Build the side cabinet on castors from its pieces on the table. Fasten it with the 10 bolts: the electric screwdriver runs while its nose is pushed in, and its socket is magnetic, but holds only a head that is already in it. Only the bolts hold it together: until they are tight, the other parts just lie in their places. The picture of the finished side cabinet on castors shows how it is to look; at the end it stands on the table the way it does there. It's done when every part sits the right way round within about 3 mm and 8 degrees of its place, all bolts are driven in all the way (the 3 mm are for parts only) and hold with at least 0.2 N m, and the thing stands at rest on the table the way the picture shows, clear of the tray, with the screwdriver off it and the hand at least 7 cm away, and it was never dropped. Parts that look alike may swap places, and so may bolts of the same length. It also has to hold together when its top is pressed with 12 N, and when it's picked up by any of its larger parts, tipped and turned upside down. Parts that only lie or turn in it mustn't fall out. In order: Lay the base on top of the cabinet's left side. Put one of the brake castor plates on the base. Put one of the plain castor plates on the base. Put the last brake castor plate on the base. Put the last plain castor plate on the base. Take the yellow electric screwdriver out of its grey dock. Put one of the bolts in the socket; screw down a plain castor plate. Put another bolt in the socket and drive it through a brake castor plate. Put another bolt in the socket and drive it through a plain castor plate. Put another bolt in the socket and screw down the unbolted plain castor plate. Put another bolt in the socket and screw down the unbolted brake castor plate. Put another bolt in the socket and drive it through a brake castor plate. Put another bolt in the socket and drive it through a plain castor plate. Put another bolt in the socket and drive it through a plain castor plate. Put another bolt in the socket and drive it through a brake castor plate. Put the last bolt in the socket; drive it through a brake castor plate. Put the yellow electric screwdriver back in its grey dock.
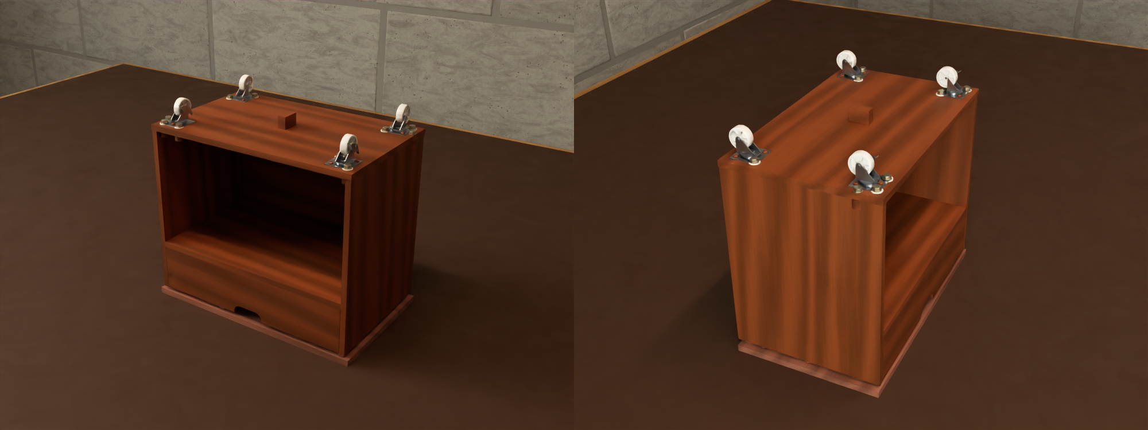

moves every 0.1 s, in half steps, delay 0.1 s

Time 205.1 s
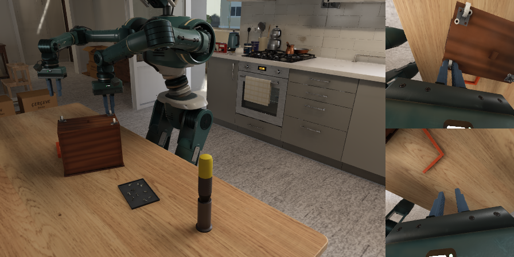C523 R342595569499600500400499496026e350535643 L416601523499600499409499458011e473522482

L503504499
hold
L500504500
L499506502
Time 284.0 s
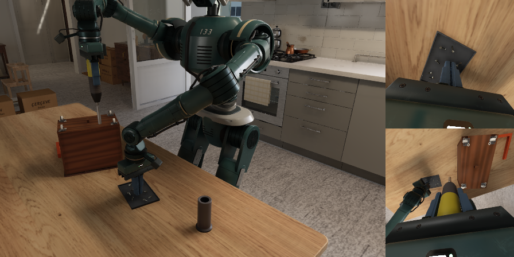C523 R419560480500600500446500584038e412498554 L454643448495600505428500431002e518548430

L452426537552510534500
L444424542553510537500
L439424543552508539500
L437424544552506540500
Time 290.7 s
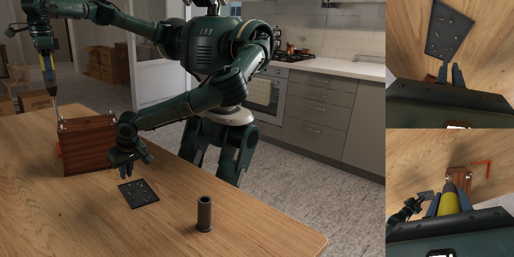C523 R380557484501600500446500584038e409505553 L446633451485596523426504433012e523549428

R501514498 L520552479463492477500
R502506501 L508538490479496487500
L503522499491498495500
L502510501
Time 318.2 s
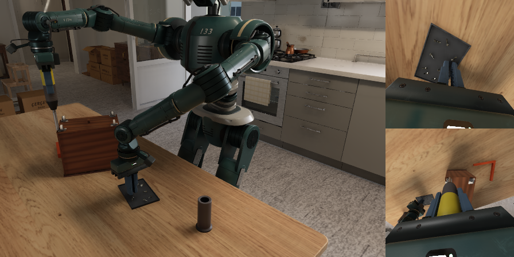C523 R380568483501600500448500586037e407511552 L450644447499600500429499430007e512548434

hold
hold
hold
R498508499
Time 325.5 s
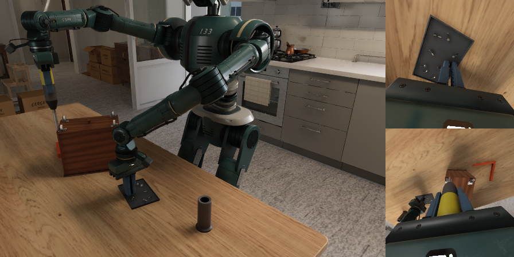C523 R379567483502600501446500584037e407511552 L448646449499600500429499430007e509550436

R500488500 L501508498
R500484500 L500506500
R500484500
hold
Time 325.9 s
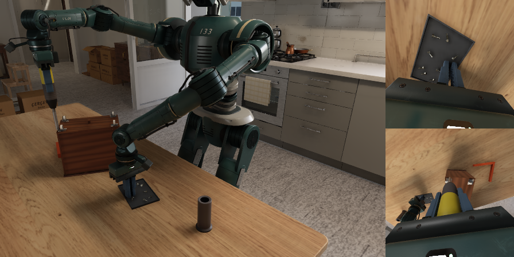C523 R379566483501600501446500584037e407511552 L448648449499600500429499430007e509552436

hold
L500500500500500500493
hold
hold
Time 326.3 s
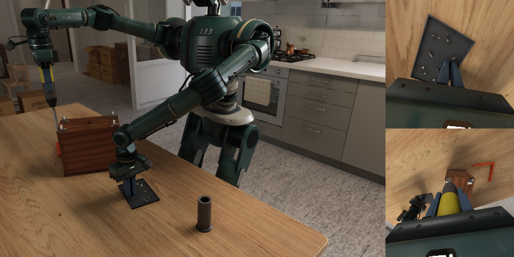C523 R379565483501600501446500584037e407510552 L448648449499600500429499430003e509552436

hold
hold
L500500500
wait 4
R500500500
R500502500
R500504500
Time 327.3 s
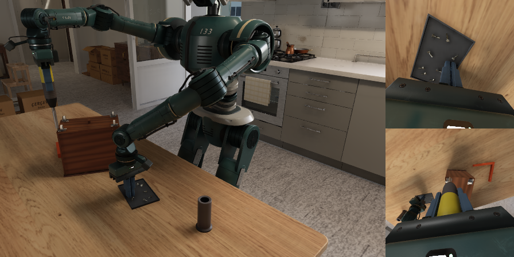C523 R379566482501600501446500584037e407510552 L448648449499600500429499430002e509552436

R499504502
R499504502
R500502500500498500500
R500502500500496500500
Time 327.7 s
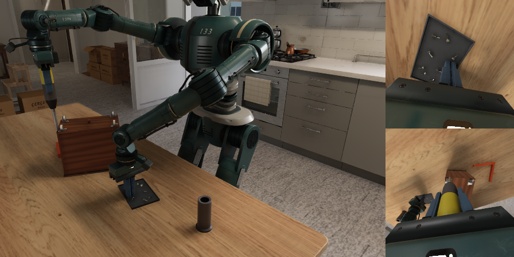C523 R379567483501600501446500584037e407511552 L448648449499600500429499430002e509552436

R502502501500492500500
R502498501
R501496503
R499492502
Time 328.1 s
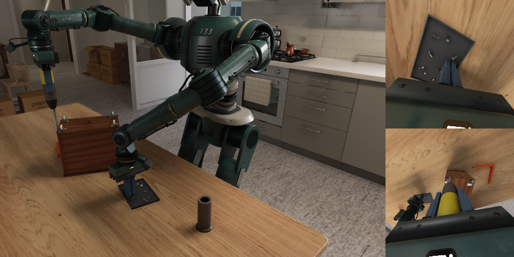C523 R379567483501600500442500582037e407511552 L448648449499600500429499430002e509552436

R500488500
hold
hold
hold
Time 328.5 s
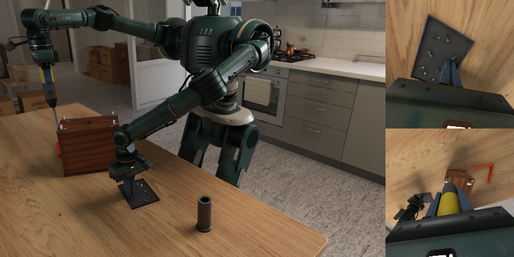C523 R379566483501600501442500582037e407511552 L448648449499600500429499430002e509552436

R500496500
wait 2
R501500498
R501504498
R502504501
R501504503
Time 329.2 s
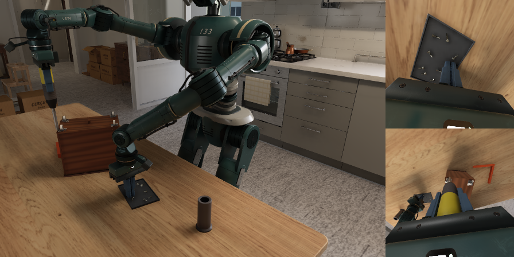C523 R379566482501600501442500582037e407511552 L448648449499600500429499430002e509552436

R499502502
R500502500500496500500
R500502500500492500500
R500500500500492500500
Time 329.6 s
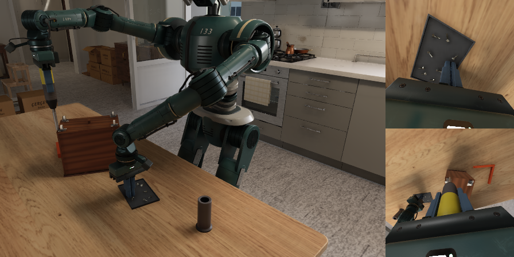C523 R379567483501600500441500581037e407511552 L448648449499600500429499430002e509552436

R500498500
R500494500
R500490500
R500488500
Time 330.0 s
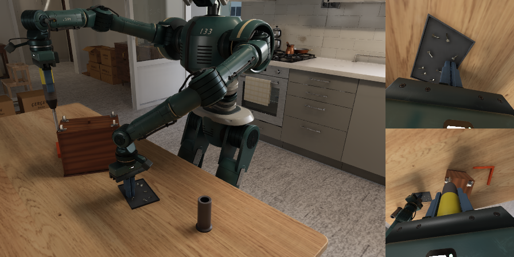C523 R379567483501600501439500579037e407511552 L448648449499600500429499430002e509552436

R500490500
hold
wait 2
R502498501
R502500501
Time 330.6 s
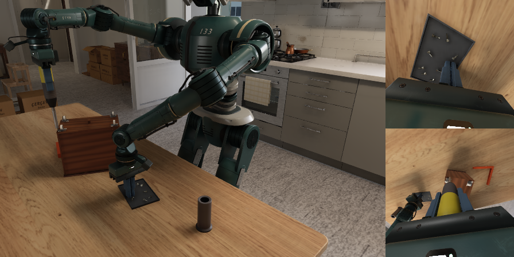C523 R379565483501600500439500579037e407511552 L448648449499600500429499430002e509552436

R500502500
R500504500
R502504501
R502504501
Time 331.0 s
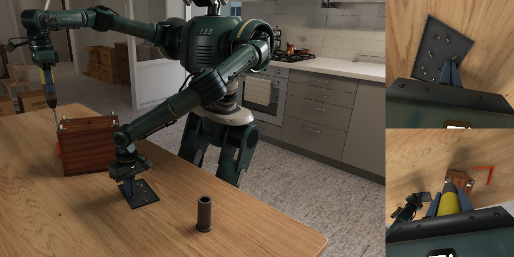C523 R379567483501600500439500579037e407511552 L448648449499600500429499430002e509552436

R502502501
R502504501500494500500
R500502500500492500500
R500498500
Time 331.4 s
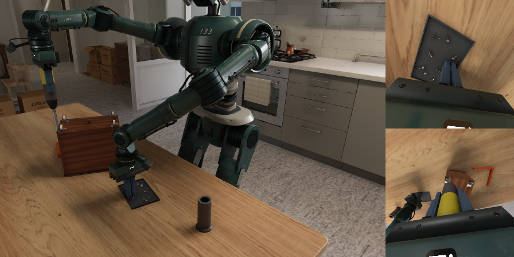C523 R380567483501600500437500577037e407511552 L448648449499600500429499430002e509552436

R500494500
R500490500
R498488499
R500490500
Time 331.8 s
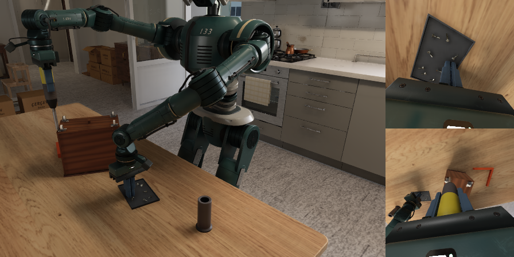C523 R379566483501600500436500577037e407511552 L448648449499600500429499430002e509552436

hold
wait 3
R500500500
R500504500
R500504500
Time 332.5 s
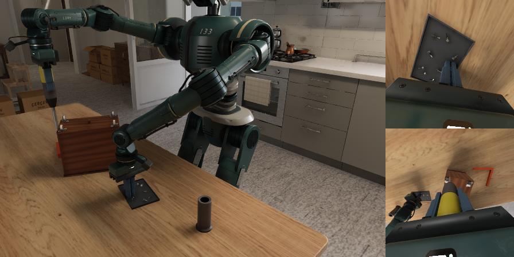C523 R379566483501600500436500577037e407511552 L448648449499600500429499430002e509552436

R501504498
R501502498
R501502498500498500500
R500504500500494500500
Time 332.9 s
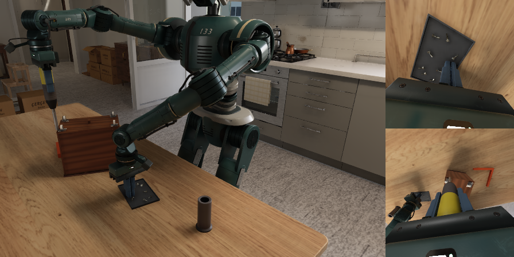C523 R379567483501600500436500577037e407511552 L448648449499600500429499430002e509552436

R500502500500492500500
R500500500
R500496500
R502492501
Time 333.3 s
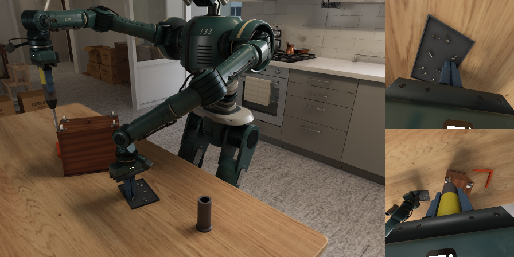C523 R379567483501600500433500574037e407512552 L448648449499600500429499430002e509552436

R502488501
R502488501
hold
hold
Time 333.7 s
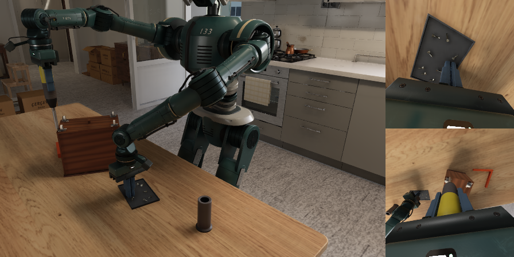C523 R379566483501600501433500574037e407511552 L448648449499600500429499430002e509552436

R500496500
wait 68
R500486500 L500492500502500501500
R500468500 L497480501505500504500
R513450498500502500500 L491462509517504512500
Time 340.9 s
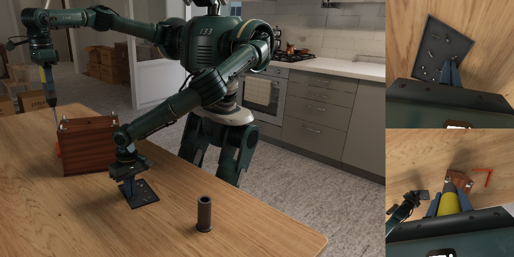C523 R379565483501600501433500574037e407511552 L448648449499600500429499430002e509551436

R533440496500504500500 L483448520533506522500
R563448494500508500500 L474434527543508529500
R589462492500510500500 L466428533552510534500
R601478494500510500500e509464516 L459424535554510539500
